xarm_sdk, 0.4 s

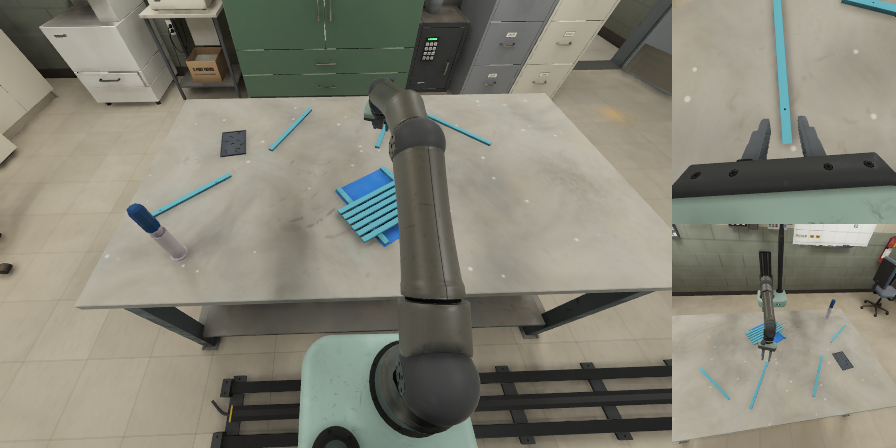R 859 -36 83, 50 -18 -85, -34 -94 0, 34. Base. Camera 5 149 671, 57 -1 -82, -2 -100 0
arm.set_servo_cartesian([858.8, -36.1, 82.6, -179.7, -32.1, -20.0])
arm.set_gripper_position(266)
base.move(0.0, 0.0, 0.0)

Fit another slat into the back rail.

arm.set_servo_cartesian([855.9, -35.6, 47.7, -179.7, -32.1, -20.0])
